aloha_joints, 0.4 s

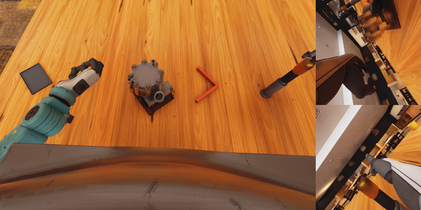R joints 7 28 35 68 122 -65 -5, 475 -464 196, 48 87 13, 88 -48 3, 0, tips 65 95 79, 23 80 105, 4 84 111. L joints -18 41 -12 133 -32 -22 -14, 440 257 191, 91 35 -22, -39 91 -13, 8, tips 18 -30 107, 18 -64 108, 7 -43 74. Torso joints 322. Base. Head 3 66. Camera 122 2 593, 40 2 -92, 4 -100 0
[-0.323, 0.724, -0.216, 2.329, -0.566, -0.381, -0.237, 0.09, 0.018, -0.030, 0.107, 0.018, -0.064, 0.108, 0.007, -0.043, 0.074, 0.127, 0.486, 0.602, 1.179, 2.132, -1.133, -0.092, 0.00, 0.065, 0.095, 0.079, 0.023, 0.080, 0.105, 0.004, 0.084, 0.111, 0.322, 0.000, 0.000, 0.000, 0.044, 1.159]

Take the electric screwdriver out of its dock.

[-0.323, 0.722, -0.216, 2.329, -0.567, -0.382, -0.237, 0.09, 0.018, -0.030, 0.106, 0.018, -0.064, 0.108, 0.007, -0.043, 0.074, 0.054, 0.417, 0.604, 1.328, 2.109, -1.074, -0.060, 0.00, 0.065, 0.096, 0.080, 0.023, 0.080, 0.105, 0.004, 0.084, 0.111, 0.322, 0.000, 0.000, 0.000, 0.044, 1.159]
